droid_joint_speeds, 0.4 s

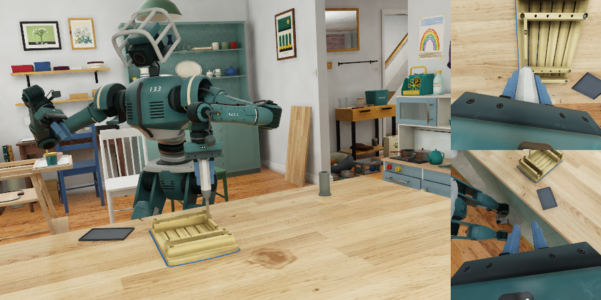R joints 46 52 -20 120 106 -96 136, 375 -174 303, 0 64 -77, 97 17 15, 24. L joints 41 71 -38 108 79 -99 -121, 404 392 161, 0 -1 -100, 50 -86 0, 30. Torso joints 385. Base. Camera 1465 946 447, -90 -41 -16, -40 91 -8

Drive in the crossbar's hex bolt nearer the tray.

[0.00, 0.00, 0.00, 0.00, 0.00, 0.00, 0.00, 0.78, -0.01, 0.00, 0.00, 0.00, -0.01, 0.01, 0.00, 1.00, 0.000, 0.000, 0.000, 0.000]
